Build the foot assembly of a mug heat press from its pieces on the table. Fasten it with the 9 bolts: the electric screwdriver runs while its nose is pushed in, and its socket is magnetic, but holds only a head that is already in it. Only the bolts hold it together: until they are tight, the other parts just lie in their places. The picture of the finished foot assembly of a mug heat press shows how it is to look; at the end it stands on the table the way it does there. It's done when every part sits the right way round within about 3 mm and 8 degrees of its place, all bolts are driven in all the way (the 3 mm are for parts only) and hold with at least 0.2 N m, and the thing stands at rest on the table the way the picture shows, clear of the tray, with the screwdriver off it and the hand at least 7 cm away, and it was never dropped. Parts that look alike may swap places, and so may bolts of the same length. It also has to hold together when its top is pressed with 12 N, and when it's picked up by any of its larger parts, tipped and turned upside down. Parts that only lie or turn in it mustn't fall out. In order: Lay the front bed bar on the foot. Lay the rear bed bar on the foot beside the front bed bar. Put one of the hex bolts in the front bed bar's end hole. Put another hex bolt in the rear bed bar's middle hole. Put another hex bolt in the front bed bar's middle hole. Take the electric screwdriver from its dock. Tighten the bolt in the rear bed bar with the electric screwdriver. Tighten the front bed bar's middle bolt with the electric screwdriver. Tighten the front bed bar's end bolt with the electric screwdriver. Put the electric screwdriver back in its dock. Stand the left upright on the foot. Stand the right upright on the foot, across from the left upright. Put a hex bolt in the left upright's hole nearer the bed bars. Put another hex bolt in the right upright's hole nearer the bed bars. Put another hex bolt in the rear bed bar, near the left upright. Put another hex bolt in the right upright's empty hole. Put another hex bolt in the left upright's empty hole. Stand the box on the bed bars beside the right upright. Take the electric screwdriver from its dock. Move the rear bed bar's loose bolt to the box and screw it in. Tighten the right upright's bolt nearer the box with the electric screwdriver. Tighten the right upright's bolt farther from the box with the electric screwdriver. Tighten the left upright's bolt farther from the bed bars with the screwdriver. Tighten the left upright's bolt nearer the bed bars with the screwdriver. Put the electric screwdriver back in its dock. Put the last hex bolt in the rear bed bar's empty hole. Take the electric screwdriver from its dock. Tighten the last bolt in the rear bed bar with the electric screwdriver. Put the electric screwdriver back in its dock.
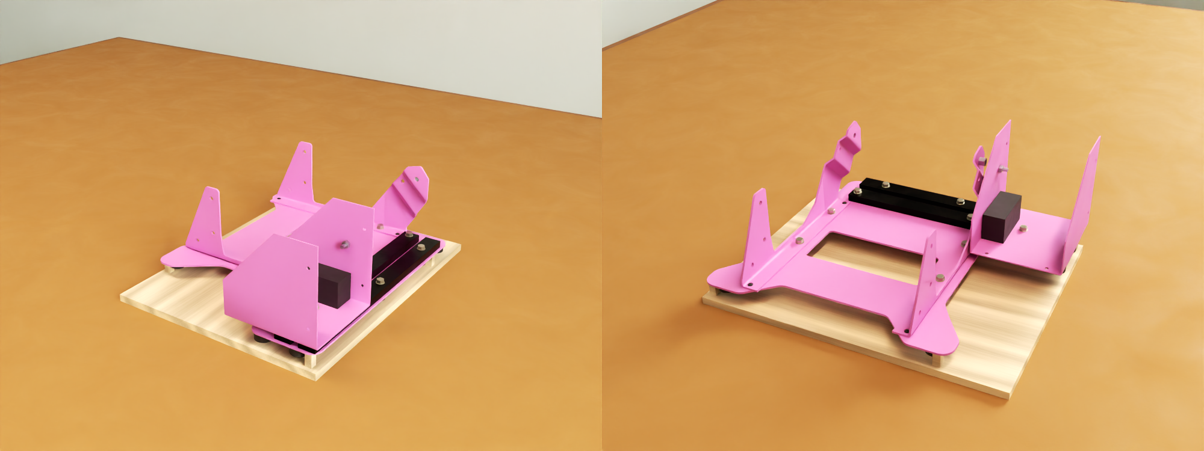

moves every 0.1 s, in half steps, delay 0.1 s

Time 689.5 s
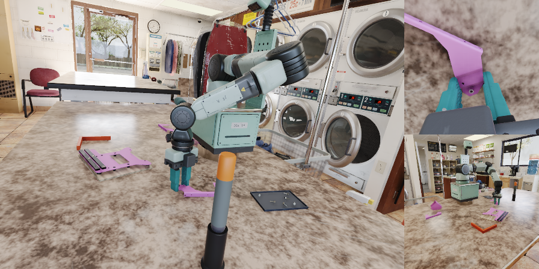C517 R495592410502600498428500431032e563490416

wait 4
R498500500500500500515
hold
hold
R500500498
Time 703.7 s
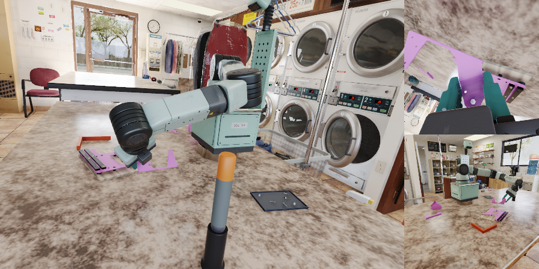C517 R461572408488565575436553444032e534509410

R485540500515498502500
R496528501
R500514500
hold
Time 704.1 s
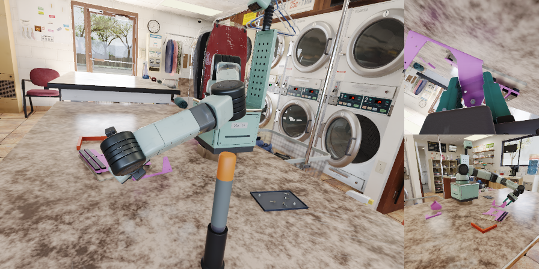C517 R458579408486557581436557449032e524519412

hold
hold
R500500500
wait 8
R500502500
R500506500502502500500
R500510502
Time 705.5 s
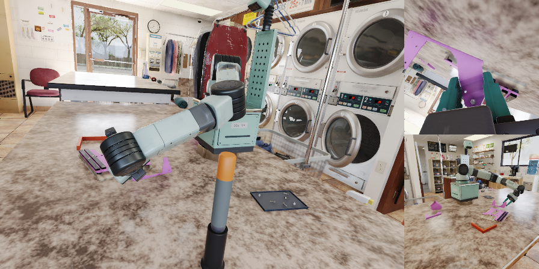C517 R458580408486557581436557449032e524519412

R500512502
R502510500
R502508500
R502506500500500498500
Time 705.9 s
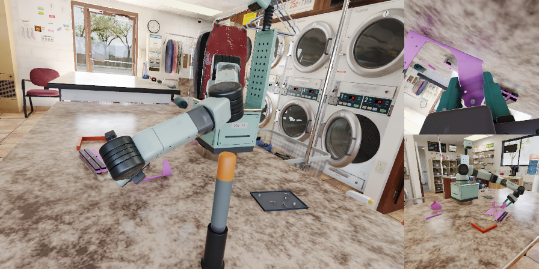C517 R458582408487557581435557450032e523520412

R502504500
R500504500
R500504500
R500504500
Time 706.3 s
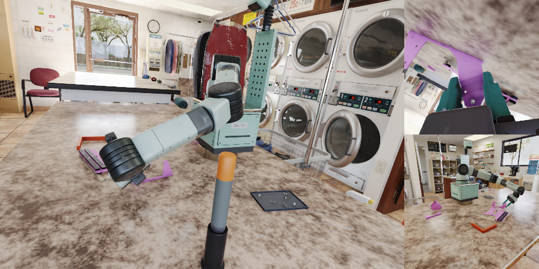C517 R459583408488557581436558449032e522521412

R502504500
R500500500
hold
hold
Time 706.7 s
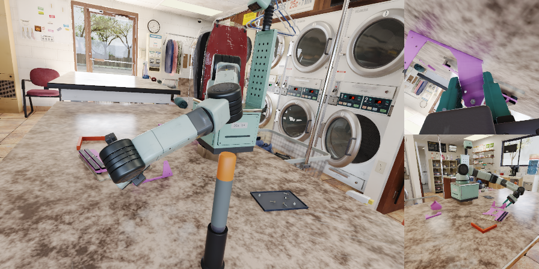C517 R459583408487557581436558450032e522521413

hold
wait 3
R500500500500500500515
hold
hold
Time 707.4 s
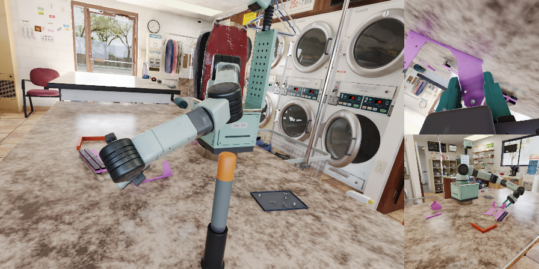C517 R459583408488557581436558450040e522521413

hold
hold
R502494493
R504488483
R503478472
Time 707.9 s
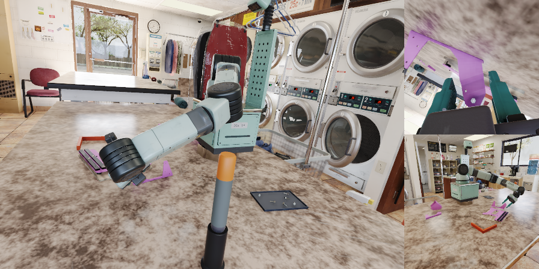C517 R459582407488557581436558449047e522521412

R502472467
R502474467
R503480470
R502488483
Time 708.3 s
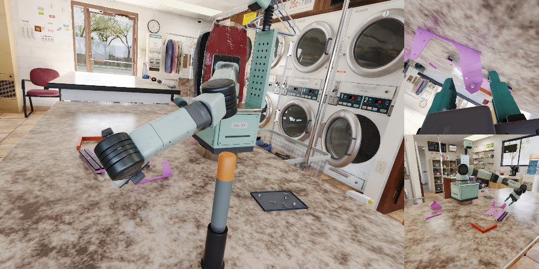C517 R460577401488557581436558449047e518518412

hold
R500500500
hold
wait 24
R501498498500498498500
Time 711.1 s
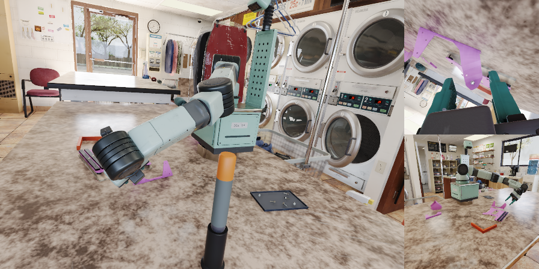C517 R460576399488557581436558450047e515518412

R504492493497496495500
R509486494491492488471
R516488504484486479500
R521492517480478470500
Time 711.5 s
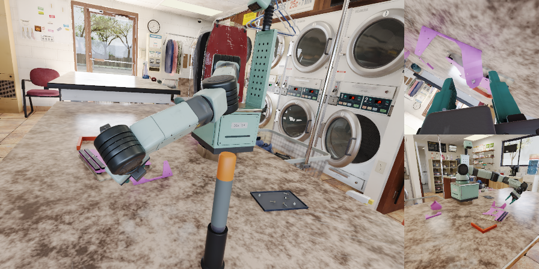C517 R461575398488561578442559444047e518516412

R523496527477472465500
R523494533472468464500
R523494535471466466500
R523494535471464468500
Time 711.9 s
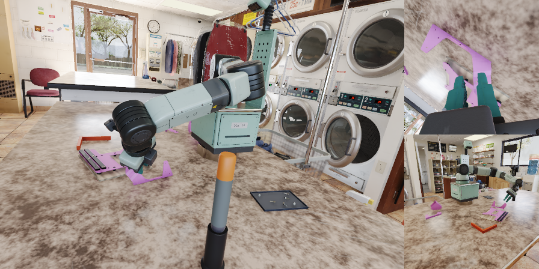C517 R466574404491577563470559425018e534504410

R525494535472462470500
R526492537472462472500
R525492535473462476500
R525490535472458478500
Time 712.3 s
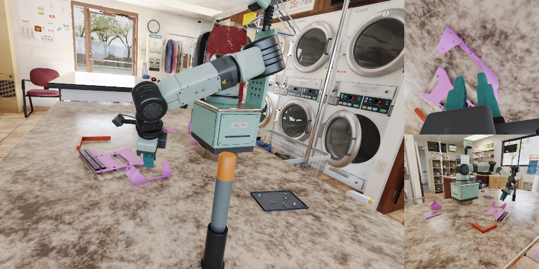C517 R471572412494589545503545411018e543488411

R527490534470456481500
R527492532469458483500e498412523
R527492532469456485500
R525492533470456487500
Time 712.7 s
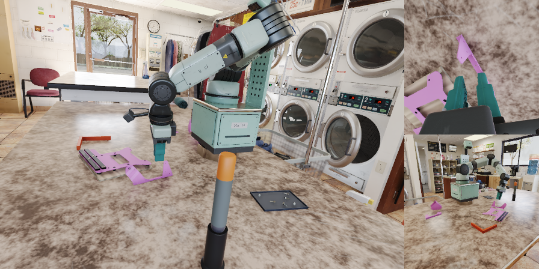C517 R476571419496597522536522409018e545470415

R524492529473460490500
R520496524476466494500e467440525
R515506517483474496500
R507510511491484498500
